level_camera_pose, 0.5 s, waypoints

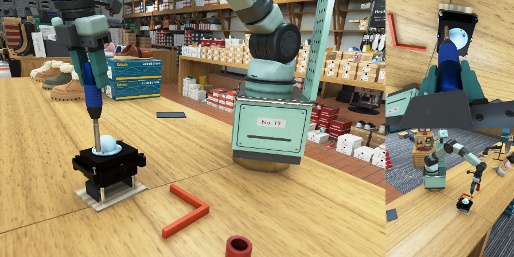R -201 91 559, 9 98 19, -91 0 42, 34. Camera 389, 1 32 95, 100 -4 0
R450523390509598519409500542034

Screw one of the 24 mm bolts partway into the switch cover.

R448524382509598519409500542024
